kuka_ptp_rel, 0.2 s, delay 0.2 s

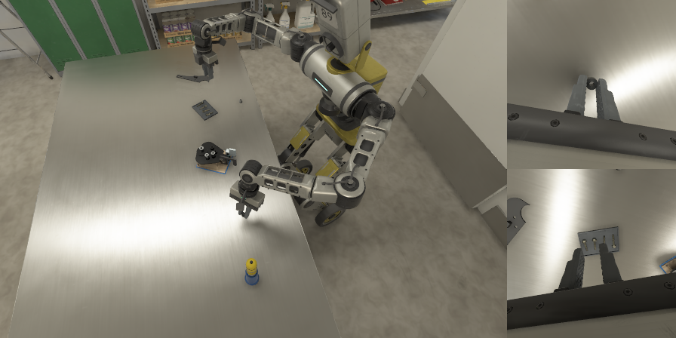R joints 82 76 -65 101 -89 107 10, 400 -409 932, 0 0 -100, -25 97 0, 23. L joints 86 37 -94 87 -108 81 -98, 546 209 809, 23 13 -97, 51 -86 0, 15. Torso joints 308. Base. Camera 715 603 1743, -26 -49 -83, -88 48 0

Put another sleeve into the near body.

L: PTP_REL {A1 1.03, A2 -6.61, A3 0.74, A4 -2.17, A5 0.81, A6 2.66, A7 4.20}
L: GRIP(0.4)
